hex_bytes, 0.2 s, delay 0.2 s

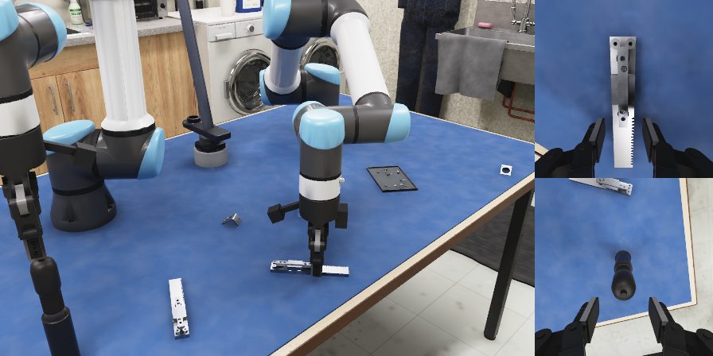R -317 345 547, 0 100 -1, 45 -1 -89, 55. L 92 561 788, 0 100 0, 12 0 99, 42. Camera 592, -1 44 90, 100 1 0

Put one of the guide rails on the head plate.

8008008008008008005B8800800808800800800FA0
